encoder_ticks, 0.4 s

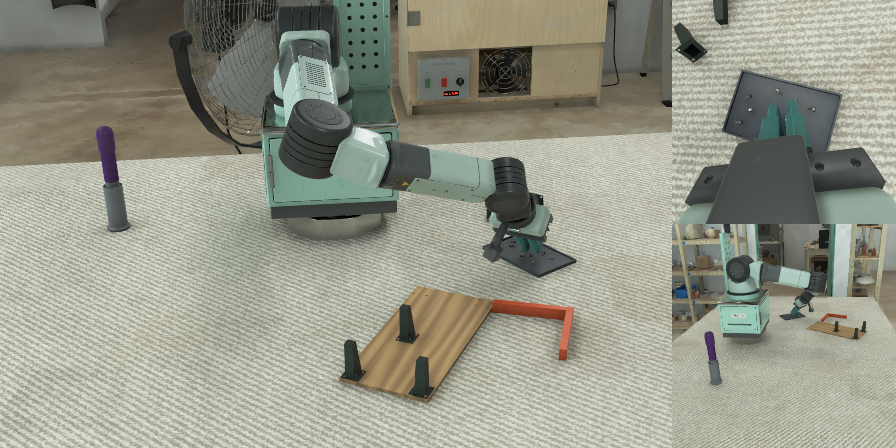R joints 5 99 69 102 -66 48 -66, 212 360 31, -55 35 -76, 54 84 0, 11. Camera 1819 -7 840, -91 0 -42, 3 100 -4
2100,3175,2836,3213,1296,2600,1299,11

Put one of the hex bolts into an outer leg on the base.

2129,3235,2844,3164,1380,2620,1178,11
